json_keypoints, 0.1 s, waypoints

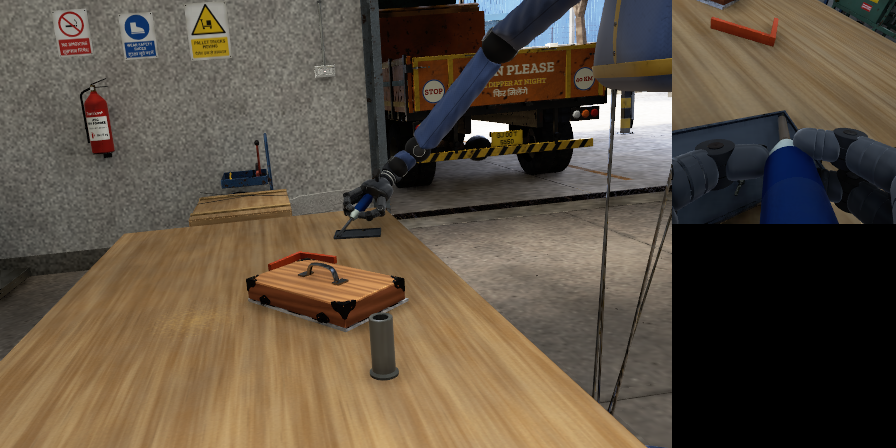R 791 -541 815, 51 72 -46, 86 -46 23, 17, tips 0 -21 157, 15 16 159, -15 22 159. Base. Camera 542 1303 1222, 16 -96 -23, -99 -15 -8
{"arm": {"points": [729.4, -628.0, 871.1, 774.7, -532.6, 811.2, 806.6, -549.6, 819.8], "thumb": [0.0, -20.9, 157.2], "index": [15.2, 15.5, 158.8], "middle": [-15.2, 21.9, 159.1]}, "base": [0.0, 0.0, 0.000]}

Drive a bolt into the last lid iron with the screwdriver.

{"arm": {"points": [730.1, -627.6, 872.8, 781.4, -536.0, 813.7, 800.6, -546.1, 818.8], "thumb": [0.0, -8.3, 151.0], "index": [15.2, 10.2, 156.4], "middle": [-15.2, 4.1, 149.4]}, "base": [0.0, 0.0, 0.001]}
